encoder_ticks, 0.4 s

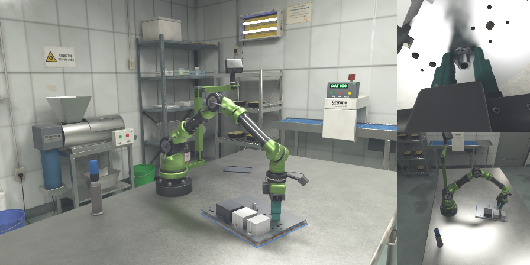R joints -6 47 -11 80 -8 65 123, 509 -8 794, 0 0 -100, -53 85 0, 27. Camera 948 -901 1259, -65 74 -18, 75 66 -2
1976,2580,1920,2953,1961,2786,3449,27

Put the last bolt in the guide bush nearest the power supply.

1971,2545,1917,2964,1949,2808,3432,14
